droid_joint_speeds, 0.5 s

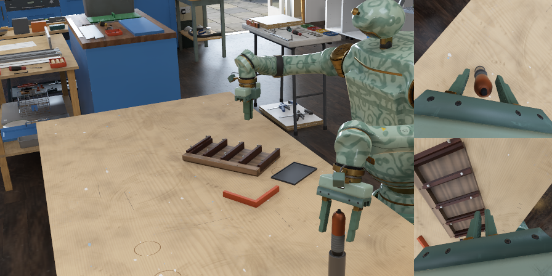R joints 75 63 -49 115 136 -138 -26, 470 -330 902, 0 0 -100, -82 -58 0, 10. L joints 110 64 -92 72 109 -96 68, 618 529 928, 27 16 -95, 50 -87 0, 58. Torso joints 210. Base. Camera 1199 1435 1598, -28 -88 -38, -94 32 -6

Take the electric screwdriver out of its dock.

[0.00, 0.00, 0.00, 0.00, 0.00, 0.00, 0.00, 0.91, -0.03, -0.01, 0.00, -0.03, 0.00, 0.02, -0.02, 0.83, 0.000, 0.000, 0.000, 0.000]
